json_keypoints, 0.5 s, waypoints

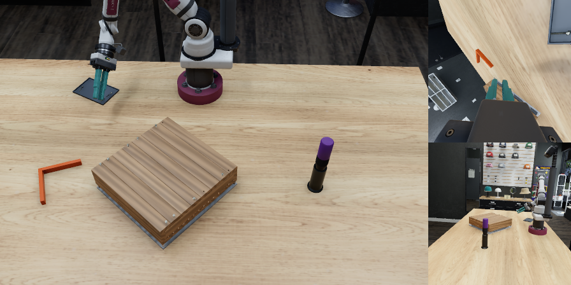R 167 -329 109, 81 -8 -58, -41 61 -67, 11. Camera 1241 123 1080, -67 -4 -74, -5 100 -1
{"arm": {"points": [69.6, -319.5, 178.2, 173.5, -338.9, 119.3, 160.7, -320.0, 98.6]}}

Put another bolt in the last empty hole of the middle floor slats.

{"arm": {"points": [28.3, -311.8, 163.9, 116.5, -354.8, 93.2, 116.2, -326.1, 82.1]}}
